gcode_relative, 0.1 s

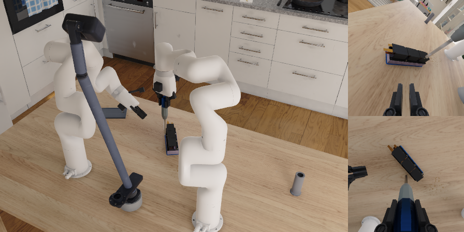R 385 38 277, 0 1 -100, -16 -99 -1, 29. L 436 203 116, -5 -84 -54, -80 -29 53, 11. Camera -847 -647 1240, 71 37 -60, 46 -89 0

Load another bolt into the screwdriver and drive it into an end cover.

T1 G91 G1 X-0.3 Y-1.7 Z-10.4 A0.0 B0.0 C-1.0 S0.0
T2 G91 G1 X4.7 Y9.8 Z-3.3 A2.7 B6.1 C5.7 S11.0
